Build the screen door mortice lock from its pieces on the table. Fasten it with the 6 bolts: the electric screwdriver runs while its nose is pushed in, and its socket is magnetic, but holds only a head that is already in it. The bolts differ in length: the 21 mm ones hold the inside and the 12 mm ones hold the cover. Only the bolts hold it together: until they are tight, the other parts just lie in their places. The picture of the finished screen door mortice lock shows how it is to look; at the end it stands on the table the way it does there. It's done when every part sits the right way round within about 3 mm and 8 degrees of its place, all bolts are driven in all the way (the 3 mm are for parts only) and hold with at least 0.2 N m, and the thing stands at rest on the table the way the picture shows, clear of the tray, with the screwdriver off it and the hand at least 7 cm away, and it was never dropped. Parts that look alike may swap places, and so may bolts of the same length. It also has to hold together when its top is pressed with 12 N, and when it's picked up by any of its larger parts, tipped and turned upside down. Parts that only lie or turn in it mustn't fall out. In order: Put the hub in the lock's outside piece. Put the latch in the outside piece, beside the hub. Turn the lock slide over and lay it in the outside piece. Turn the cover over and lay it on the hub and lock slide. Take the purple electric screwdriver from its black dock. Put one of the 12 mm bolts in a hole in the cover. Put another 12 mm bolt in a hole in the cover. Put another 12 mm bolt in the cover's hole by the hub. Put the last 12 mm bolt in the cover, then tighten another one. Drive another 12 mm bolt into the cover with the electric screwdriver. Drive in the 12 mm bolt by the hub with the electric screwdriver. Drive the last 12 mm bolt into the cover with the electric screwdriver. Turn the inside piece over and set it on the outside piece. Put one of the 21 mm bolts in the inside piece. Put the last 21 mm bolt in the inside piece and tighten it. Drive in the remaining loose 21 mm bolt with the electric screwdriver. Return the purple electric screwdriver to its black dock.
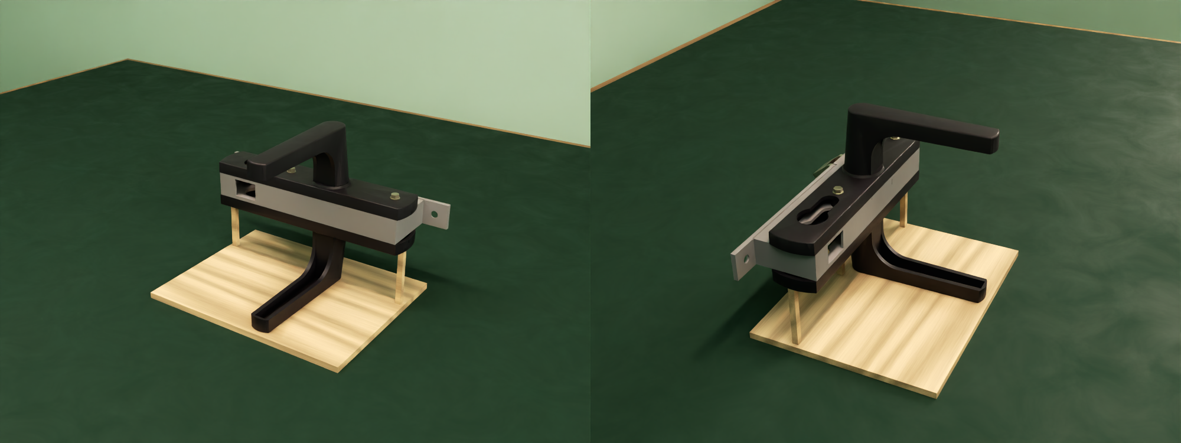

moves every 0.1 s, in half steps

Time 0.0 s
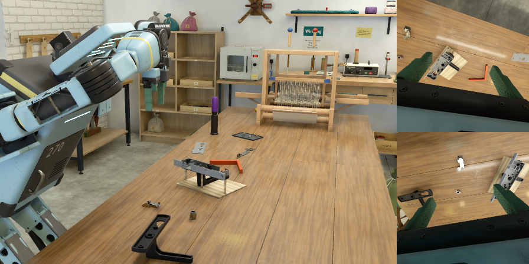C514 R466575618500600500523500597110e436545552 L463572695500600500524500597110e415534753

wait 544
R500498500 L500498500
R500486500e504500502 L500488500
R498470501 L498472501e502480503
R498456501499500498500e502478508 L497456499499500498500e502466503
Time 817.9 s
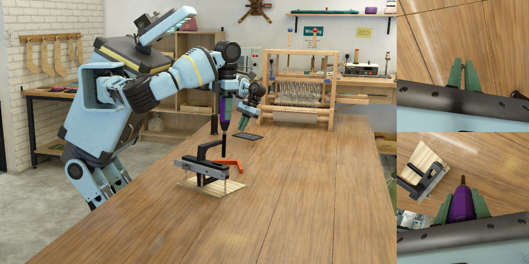C514 R525584620500600500528500404034e458562599 L553640804462591487431481570009e507585850

L452474403487510522500
L453474405487510522500
L452474403487510522500
L451474401486510520500e524510462
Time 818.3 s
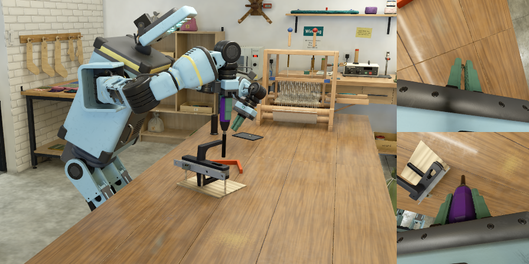C514 R525584620500600500528500404034e458562599 L543634783447583483440477577009e512588842

L452474403486508520500
L452470403485508521500
L452472403485508521500
L452472403485508518500
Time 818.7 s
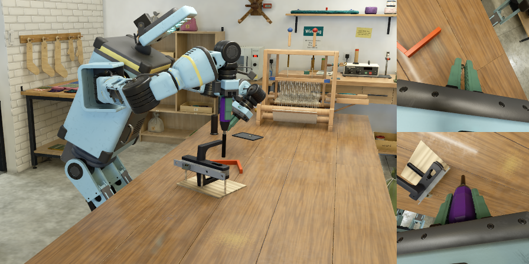C514 R525584620500600500528500404034e458562599 L532628762434572479449477583009e517591833

L452472403485508518500
L452472403483506519500
L452472403485506521500e518516440
L452472403485506521500
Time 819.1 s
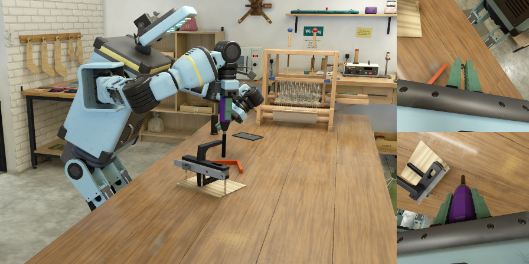C514 R525585620500600500528500404034e458562599 L522622741423559475456480588009e521595820

L453470402483506519500
L452472403482504517500
L452470403482504517500
L453470405483504519500
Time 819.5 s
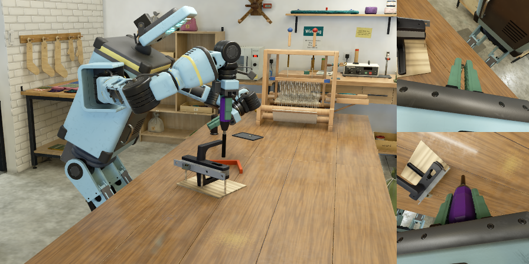C514 R525584620500600500528500404034e458562600 L511616720415545472462486592009e523600805

L454470407483504519500
L455472406483504519500
L456472407482504517500
L453470405481502518500e488510421
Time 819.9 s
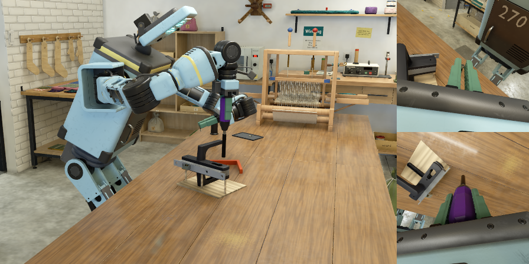C514 R525584620500600500528500404034e458562600 L502609700409529471467492594009e521604788

L454470407482502517500
L458474418484502516500
L465480430487500513500
L476486452491500508500
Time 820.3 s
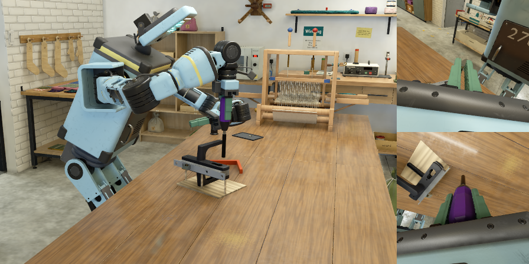C514 R525585620500600500528500404034e458562599 L493604683406515470469499595009e517606772

L487490470494500506500
L494494485
L498498492
hold
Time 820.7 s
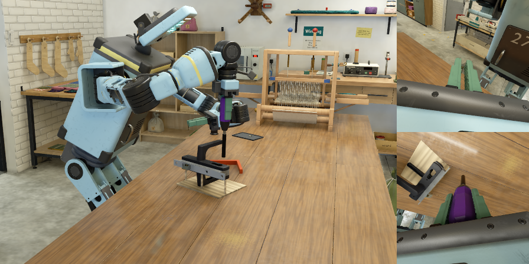C514 R525584620500600500528500404034e458562599 L492603680406513469469500595009e516606768

hold
hold
hold
L500500500498500501500
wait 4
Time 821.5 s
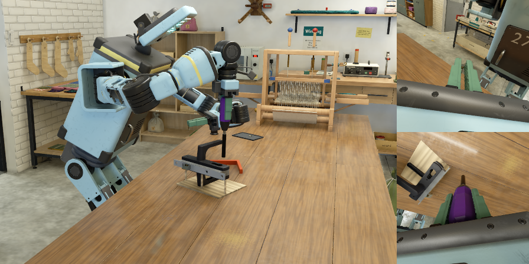C514 R525584620500600500528500404034e458562599 L492603680406512469469501595009e516606768

B502499500
B510494499
L500500500 B522485499
B534477498
